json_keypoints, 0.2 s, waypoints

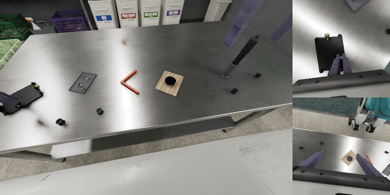R 378 -339 334, 0 0 -100, 0 100 0, 128. L 515 558 47, 12 -16 -98, -76 -65 1, 11. Camera 141 -11 481, 55 -9 -83, -17 -99 0
{"right": {"points": [378.1, -339.5, 454.0, 378.1, -413.3, 333.9, 378.0, -265.3, 334.1]}, "left": {"points": [500.3, 577.5, 164.7, 502.8, 548.4, 47.3, 526.8, 568.6, 47.0]}}

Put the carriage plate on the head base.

{"right": {"points": [377.5, -340.0, 454.1, 377.7, -413.8, 333.9, 377.5, -265.8, 334.2]}, "left": {"points": [500.1, 577.1, 191.3, 508.1, 551.7, 73.8, 523.4, 564.6, 73.8]}}
